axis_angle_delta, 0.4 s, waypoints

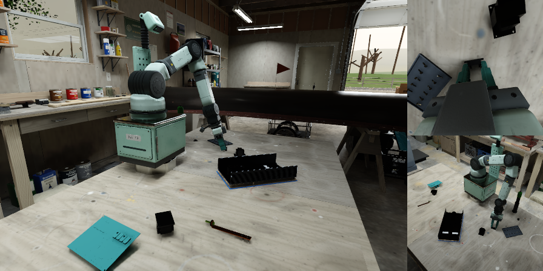R 211 360 21, 32 11 -94, 31 -95 0, 29. Camera 613 -800 418, -40 88 -26, 91 42 1

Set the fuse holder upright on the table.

position: -0.8 0.0 2.0; rotation: -0.38 0.93 0.01 6.0; gripper: 0.0
